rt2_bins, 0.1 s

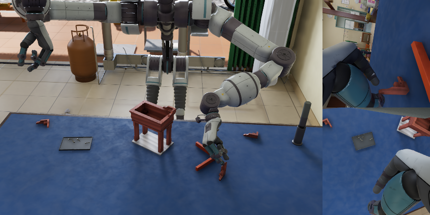R 782 -480 1252, 60 -44 -67, -40 57 -72, 7, tips 22 38 153, 23 78 155, 9 55 93. L 791 290 843, 42 58 -70, -88 46 -15, 9, tips 21 -37 153, 23 -79 155, 9 -54 93. Base. Camera 1868 103 1803, -83 -6 -55, -7 100 0

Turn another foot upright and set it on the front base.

0 128 128 128 128 128 128 239 128 128 128 128 128 128 128 128 128 128 127 126 128 129 128 235 128 128 128 128 128 128 128 128 128 128 128 128
